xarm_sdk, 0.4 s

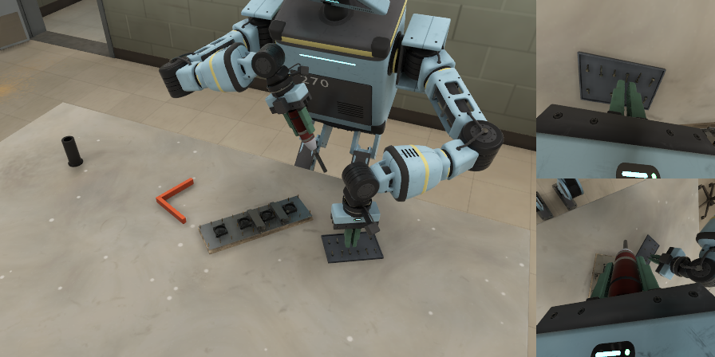R 383 16 244, 0 50 -87, 17 85 49, 37. L 534 216 40, -1 0 -100, 48 -88 -1, 6. Base. Camera 1352 357 921, -70 -32 -64, -42 91 0
right.set_servo_cartesian([382.8, 16.0, 243.7, 150.5, -5.1, 171.4])
right.set_gripper_position(283)
left.set_servo_cartesian([533.5, 215.7, 39.8, -179.4, 0.5, 28.6])
left.set_gripper_position(46)
base.move(0.0, 0.0, 0.0)

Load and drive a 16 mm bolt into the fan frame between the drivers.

right.set_servo_cartesian([382.6, 15.9, 244.7, 150.4, -5.1, 171.5])
right.set_gripper_position(206)
left.set_servo_cartesian([533.6, 215.6, 37.4, -179.5, 0.4, 28.4])
left.set_gripper_position(62)
